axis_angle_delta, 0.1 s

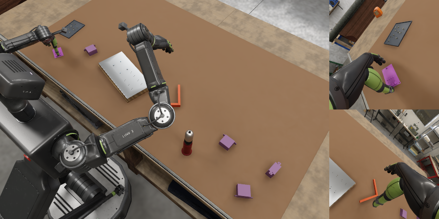R 557 -127 1056, 0 0 -100, 100 0 0, 96, tips 15 -12 123, 21 106 124, 4 106 125, -13 107 122, -28 104 102. L 425 544 796, 0 1 -100, -44 -90 -1, 81, tips 15 1 125, 23 -94 126, 6 -95 125, -10 -40 66, -21 -39 60. Base. Camera -32 -666 1863, 42 35 -84, 64 -77 0

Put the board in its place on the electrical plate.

left position: 0.0 0.0 -0.5; gripper: 8.1; thumb: 0.0 0.0 0.0; index: 0.0 -0.1 0.0; middle: 0.0 0.0 0.0; ring: 0.0 0.0 -0.1; little: 0.0 0.0 -0.1
base: 0.0 0.0 0.0
